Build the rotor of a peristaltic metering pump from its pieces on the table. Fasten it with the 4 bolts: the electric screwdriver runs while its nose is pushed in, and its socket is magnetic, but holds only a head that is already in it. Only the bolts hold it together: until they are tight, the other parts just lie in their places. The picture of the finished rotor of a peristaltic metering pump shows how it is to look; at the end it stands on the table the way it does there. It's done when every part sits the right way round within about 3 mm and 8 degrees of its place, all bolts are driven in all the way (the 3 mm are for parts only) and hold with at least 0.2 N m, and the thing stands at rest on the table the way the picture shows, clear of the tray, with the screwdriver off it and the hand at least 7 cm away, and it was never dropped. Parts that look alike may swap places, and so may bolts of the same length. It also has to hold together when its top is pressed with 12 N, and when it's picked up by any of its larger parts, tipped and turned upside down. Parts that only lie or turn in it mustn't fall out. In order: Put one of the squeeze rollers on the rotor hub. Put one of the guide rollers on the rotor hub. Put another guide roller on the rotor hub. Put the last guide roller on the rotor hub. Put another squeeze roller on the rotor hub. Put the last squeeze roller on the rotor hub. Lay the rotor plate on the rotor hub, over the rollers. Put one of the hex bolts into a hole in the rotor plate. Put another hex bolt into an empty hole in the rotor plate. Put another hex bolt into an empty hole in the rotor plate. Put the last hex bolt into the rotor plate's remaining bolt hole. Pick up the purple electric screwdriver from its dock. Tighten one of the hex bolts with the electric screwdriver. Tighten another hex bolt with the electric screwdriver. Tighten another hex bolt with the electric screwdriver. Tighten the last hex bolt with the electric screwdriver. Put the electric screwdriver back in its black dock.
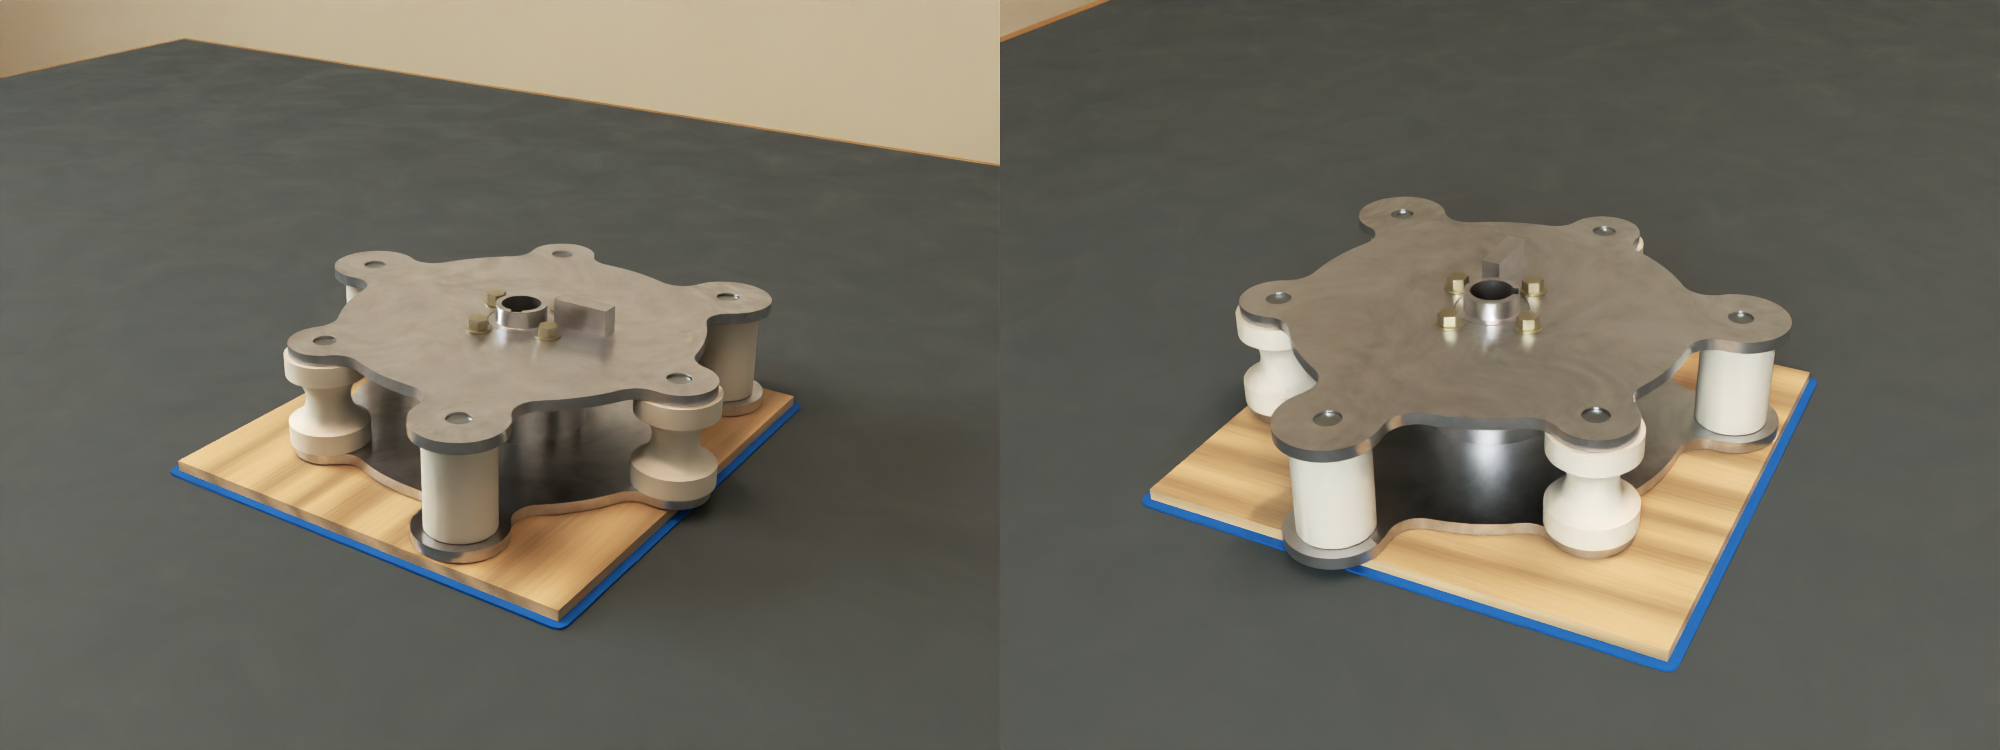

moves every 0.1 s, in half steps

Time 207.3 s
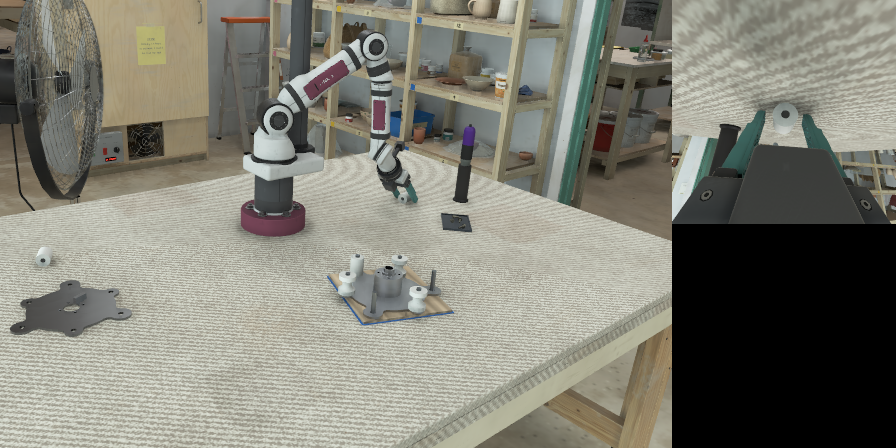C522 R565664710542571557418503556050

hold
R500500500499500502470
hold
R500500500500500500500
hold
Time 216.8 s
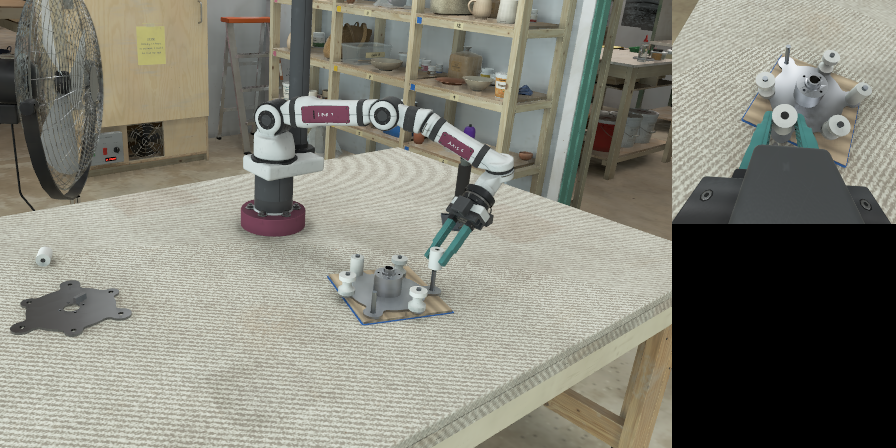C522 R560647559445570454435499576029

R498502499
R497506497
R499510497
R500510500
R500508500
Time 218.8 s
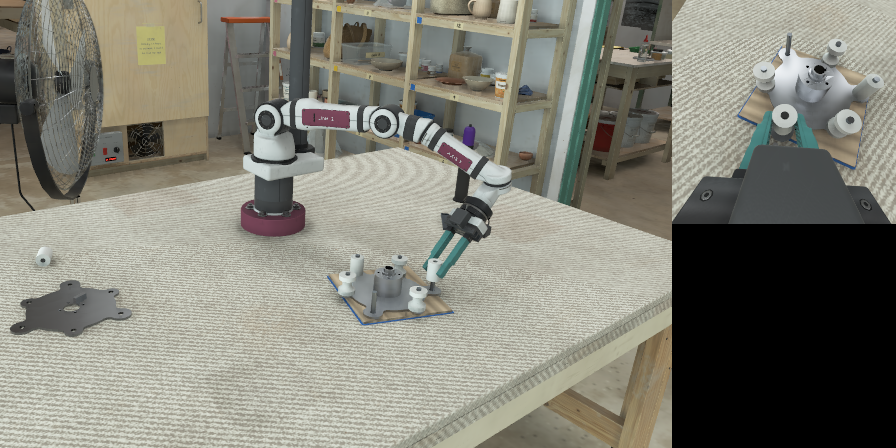C522 R559654558445570454435499576029

R500510500
R500510500
R500510500
R501510498
R501510498
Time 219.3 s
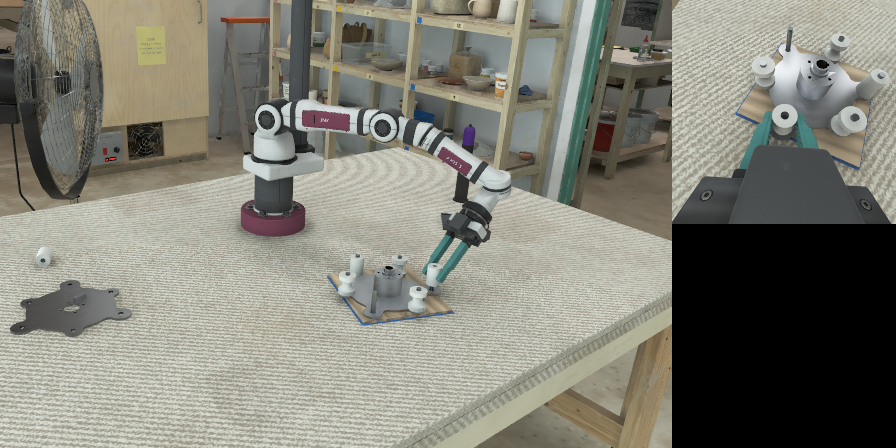C522 R559656558445570454435499576029

R498512499
R498512499
R500512500
R500514500
R500512500
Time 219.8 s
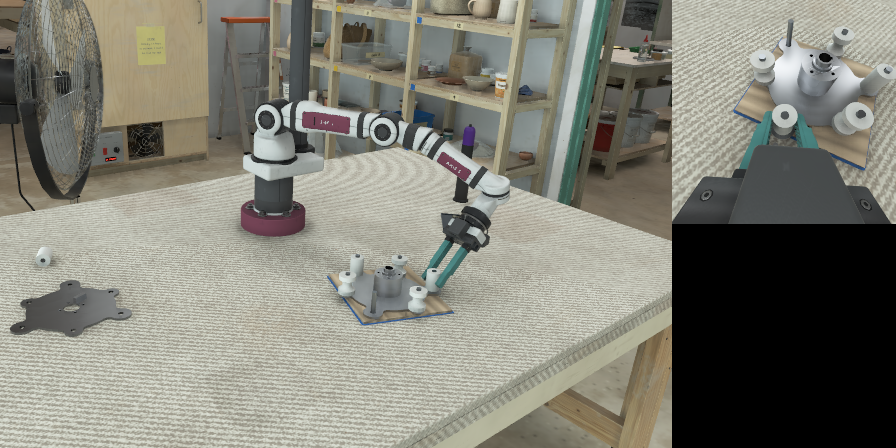C522 R559659558445570454435499576029

R500508500
hold
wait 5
R500502500500500500517
hold
hold
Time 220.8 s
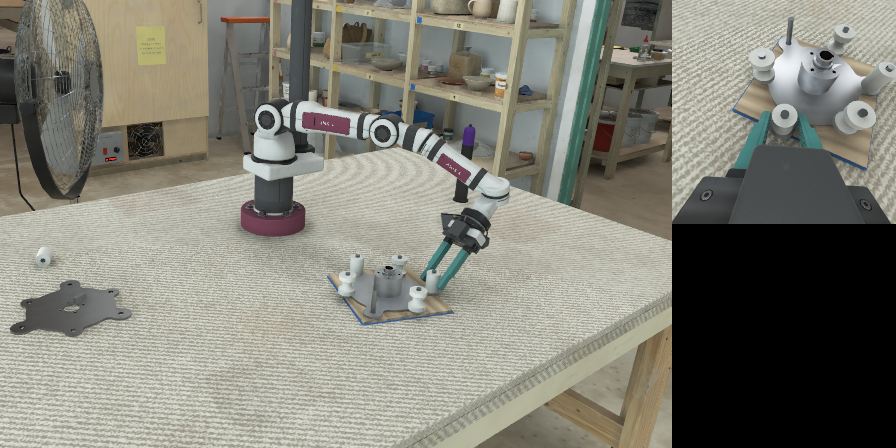C522 R559660558445570454435499576043

hold
hold
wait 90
R500492500
R500480500
R497464497500502500500
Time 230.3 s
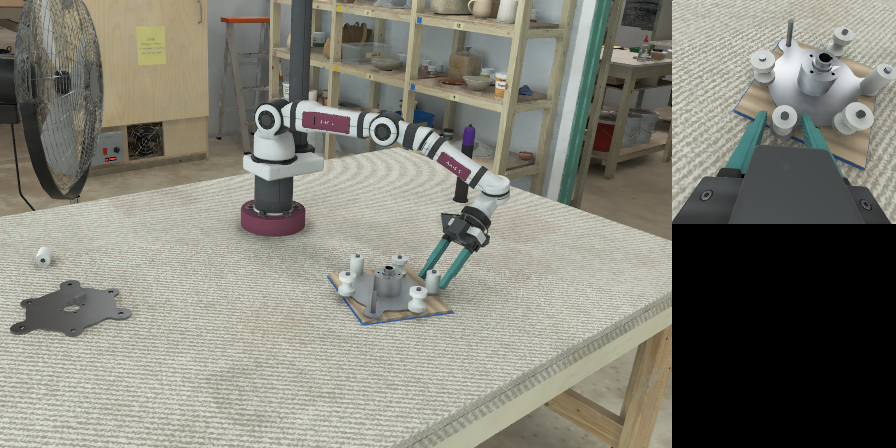C522 R559658558445570454435499576046

R491452490501504498500
R478448479501508496500
R464448467503512497500
R448456452504518495500
R432466442505522493504
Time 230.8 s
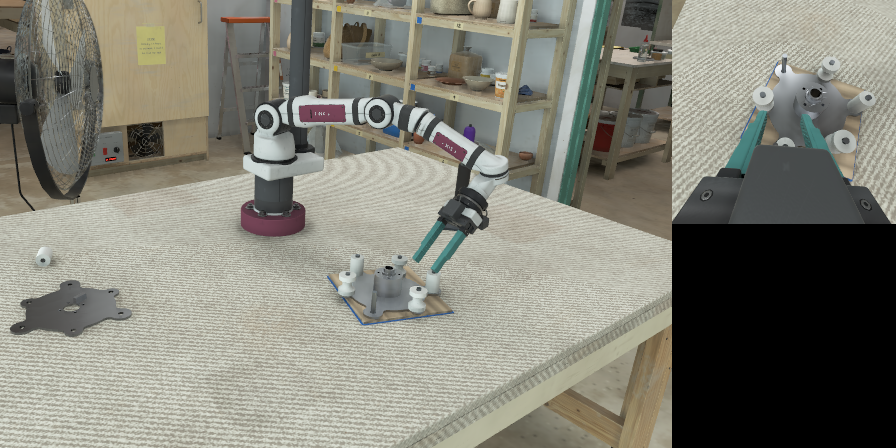C522 R552646551444573461442499581046

R422476436503524493500
R416480435503526493500
R412484438503526493497
R411486442502524490500
R408486445502524490507
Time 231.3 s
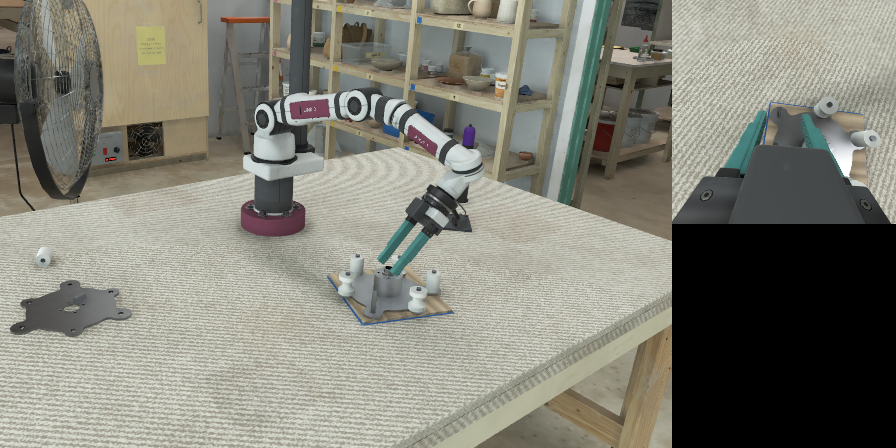C522 R530641535443579476462501593047

R406488449501526492500
R405490452501526492500
R401490455501524492500
R401492462502524490500
R399492463499526491500
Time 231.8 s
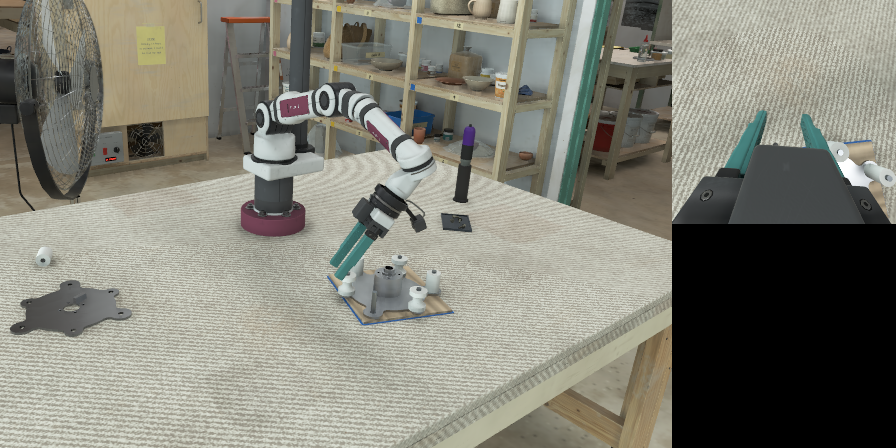C522 R504638523447584491485501599047

R398492469499526491500
R397494473499524491500
R395498477499524491500
R395500483499526491504
R394498487497526490500
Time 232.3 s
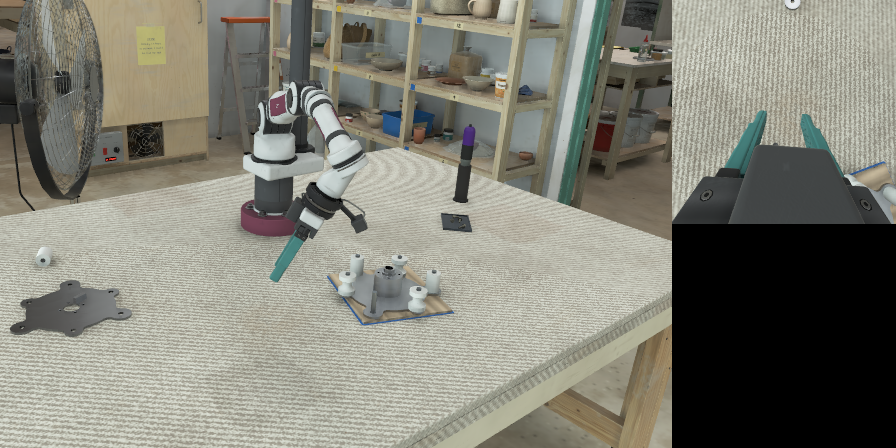C522 R477637517454589502508502600047

R394498491497524492500
R393500495497524492500
R393500499497526492497
R393500506497526492500
R393502510497524492507
